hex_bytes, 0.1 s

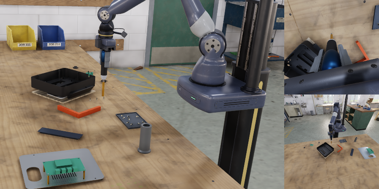R -134 487 1760, 0 100 0, 53 0 -85, 34. Base. Camera 664, 3 33 94, 100 -8 0

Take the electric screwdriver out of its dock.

80D8028097FE80382CFF8800800800
